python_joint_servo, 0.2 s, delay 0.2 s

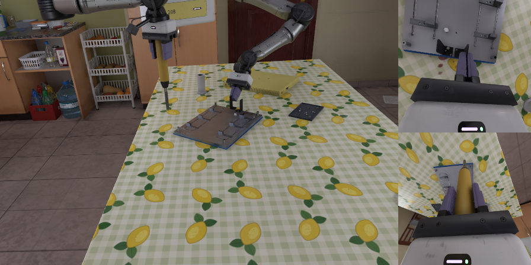R joints 91 56 -89 113 91 -91 -66, 479 -270 324, 0 0 -100, -84 -55 0, 31. L joints 60 44 -113 122 9 -34 54, 354 75 59, 32 -60 -73, -88 -47 1, 1. Torso joints 386. Base. Camera 1434 -613 571, -80 38 -47, 46 89 -6
right.servo_j([1.586, 0.975, -1.551, 1.972, 1.595, -1.596, -1.151])
right.gripper.move(0.031)
left.servo_j([1.043, 0.767, -1.975, 2.121, 0.155, -0.598, 0.941])
left.gripper.move(0.001)
torso.move(0.386)
base.move(0.000, 0.000, 0.000)

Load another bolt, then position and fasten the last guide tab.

right.servo_j([1.586, 0.975, -1.551, 1.970, 1.594, -1.596, -1.152])
right.gripper.move(0.000)
left.servo_j([1.031, 0.753, -1.975, 2.096, 0.141, -0.588, 0.950])
left.gripper.move(0.000)
torso.move(0.387)
